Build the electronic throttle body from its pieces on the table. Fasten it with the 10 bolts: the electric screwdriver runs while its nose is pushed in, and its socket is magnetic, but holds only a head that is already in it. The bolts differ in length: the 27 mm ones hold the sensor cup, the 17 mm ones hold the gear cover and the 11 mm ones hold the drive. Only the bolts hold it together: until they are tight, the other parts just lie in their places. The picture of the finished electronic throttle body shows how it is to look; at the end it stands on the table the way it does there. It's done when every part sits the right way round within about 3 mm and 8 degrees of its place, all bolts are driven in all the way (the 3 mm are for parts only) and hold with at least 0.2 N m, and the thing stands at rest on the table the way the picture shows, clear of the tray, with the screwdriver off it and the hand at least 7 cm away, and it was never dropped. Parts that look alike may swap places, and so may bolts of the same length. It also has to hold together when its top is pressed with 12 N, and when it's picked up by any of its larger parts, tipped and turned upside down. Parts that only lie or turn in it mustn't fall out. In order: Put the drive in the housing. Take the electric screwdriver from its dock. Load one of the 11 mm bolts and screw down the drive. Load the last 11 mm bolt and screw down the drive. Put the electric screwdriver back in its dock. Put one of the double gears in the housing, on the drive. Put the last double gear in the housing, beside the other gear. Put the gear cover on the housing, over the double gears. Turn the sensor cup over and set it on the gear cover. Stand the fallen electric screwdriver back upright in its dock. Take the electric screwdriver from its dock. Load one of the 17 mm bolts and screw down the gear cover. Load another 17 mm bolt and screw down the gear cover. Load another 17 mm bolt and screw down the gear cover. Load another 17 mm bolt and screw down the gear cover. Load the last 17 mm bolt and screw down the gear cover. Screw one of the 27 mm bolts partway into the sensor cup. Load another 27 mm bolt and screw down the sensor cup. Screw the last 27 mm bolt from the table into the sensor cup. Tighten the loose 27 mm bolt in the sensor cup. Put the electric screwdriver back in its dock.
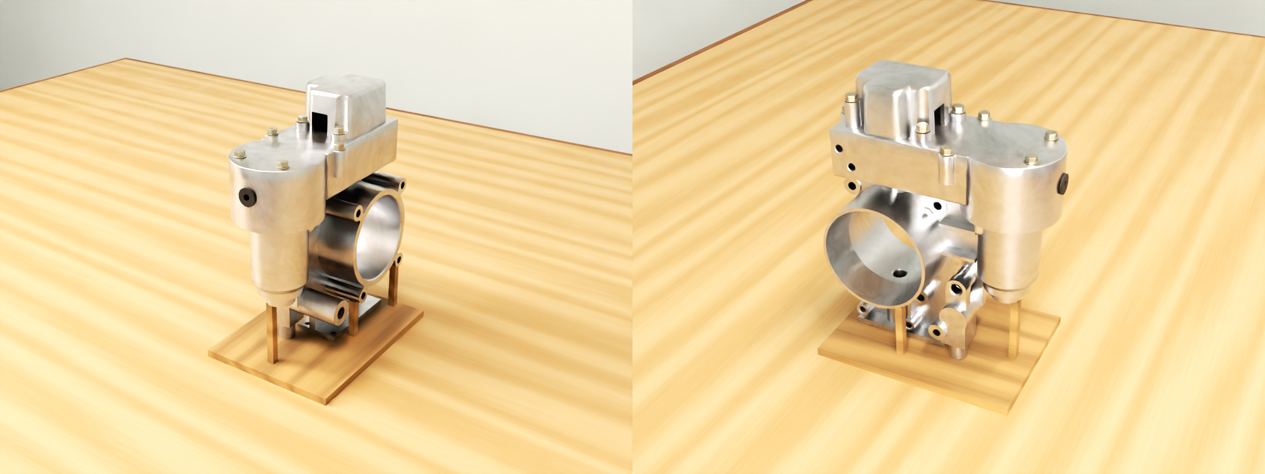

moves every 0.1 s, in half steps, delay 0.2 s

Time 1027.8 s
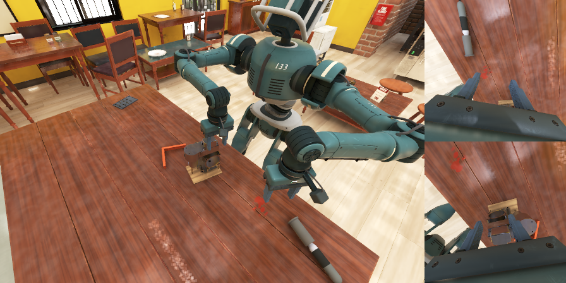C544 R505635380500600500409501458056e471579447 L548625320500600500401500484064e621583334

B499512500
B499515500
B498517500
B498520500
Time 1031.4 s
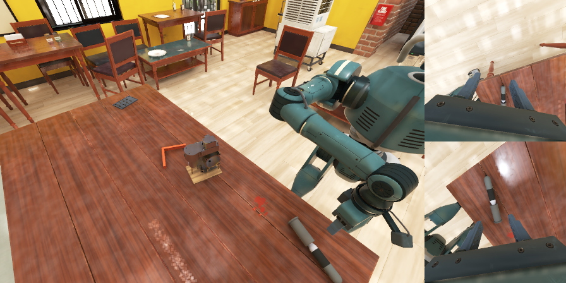C544 R590635303500600500409501458056e556579370 L633625242500600500401500484064e706583257

B499510500
B499507500
B499504500
hold
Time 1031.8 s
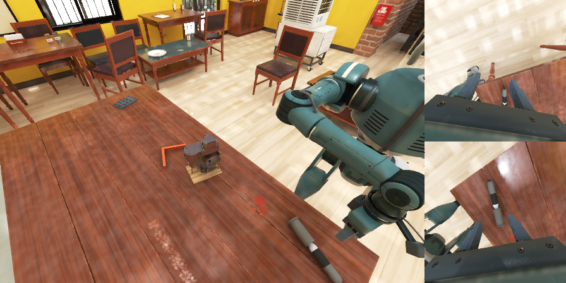C544 R594635299500600500409501458056e560579366 L637625238500600500401500484064e710583253

hold
hold
hold
hold
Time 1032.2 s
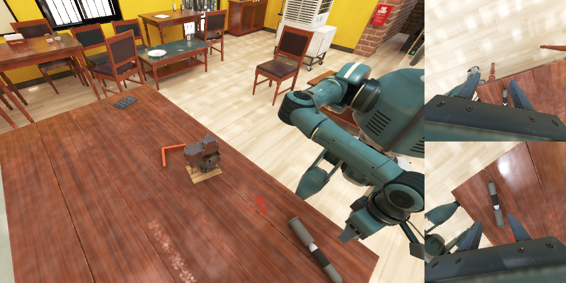C544 R595635298500600500409501458056e561579365 L638625238500600500401500484064e711583253

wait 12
R500502500
R500510500
R500520500
R502534499
R502548499
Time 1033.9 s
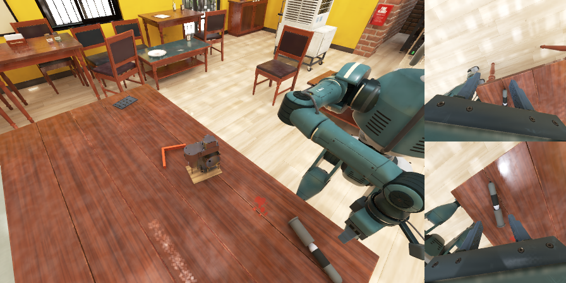C544 R595636298500600501409501458056e561579365 L638625237500600500401500484064e711583253

R502564499
R501576496
R499584496
R497586497
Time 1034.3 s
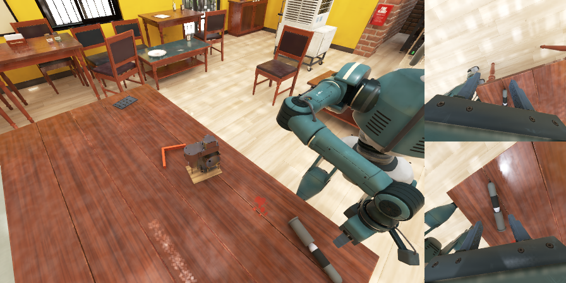C544 R595646298500600501409501458056e561585364 L638625237500600500401500484064e711583253

R498582499
R499572498
R499560498
R500546500
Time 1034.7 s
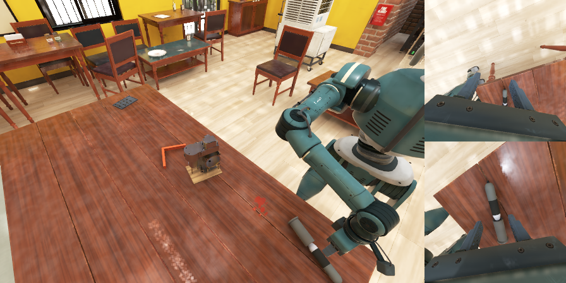C544 R595664297501600501409501458056e562594363 L638625237500600500401500484064e711583253

R500530500
R501518502
hold
R500502500
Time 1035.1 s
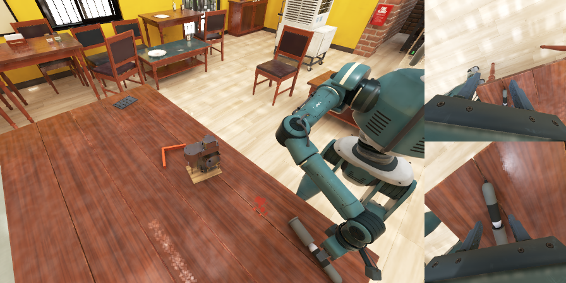C544 R595674297501600501409501458056e564600363 L638625237500600500401500484064e711583253

hold
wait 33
R501502502
R502508501
R502516501
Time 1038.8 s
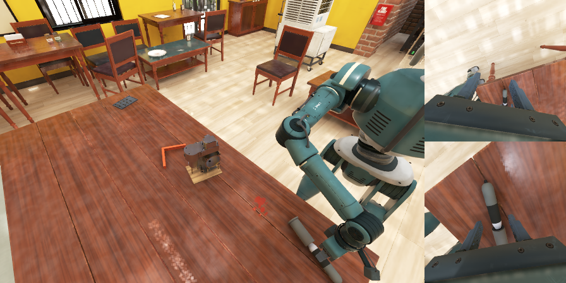C544 R595675297500600500409501458056e564600363 L638625237500600500401500484064e711583253

R502526501
R502532501
R502534501
R502534501501498502503
